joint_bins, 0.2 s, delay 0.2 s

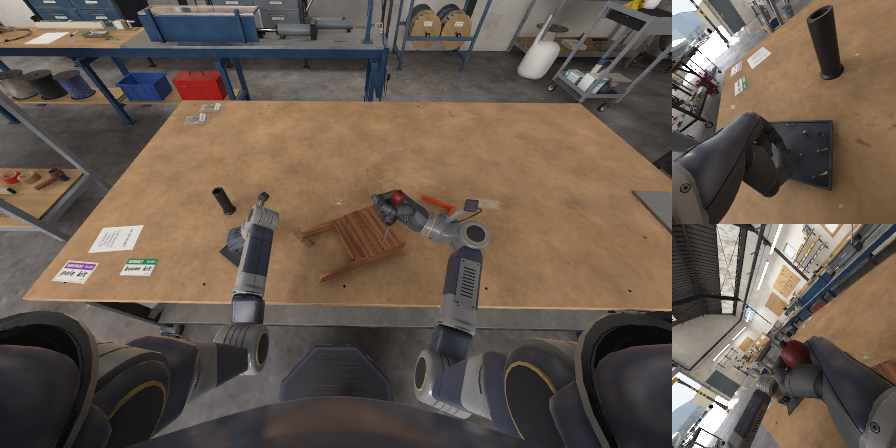R joints 6 8 14 96 90 -85 11, 437 -80 282, -23 97 3, 97 23 6, 0, tips 35 65 102, 20 38 68, 5 37 68, -9 32 64, -22 31 61. L joints -10 19 11 75 -40 -87 90, 498 307 11, 11 0 -99, -3 -100 0, 0, tips 18 -40 105, 19 -53 107, 6 -45 63, -10 -43 56, -22 -42 51. Torso joints 608. Base. Head 0 55. Camera 106 0 698, 57 0 -82, 0 -100 0

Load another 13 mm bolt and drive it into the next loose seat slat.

128 128 128 128 128 128 128 0 128 128 128 128 128 128 128 128 128 128 128 128 128 128 128 129 119 128 142 132 136 122 0 128 128 128 128 128 128 128 128 128 128 128 128 128 128 128 128 128 128 128 128 128
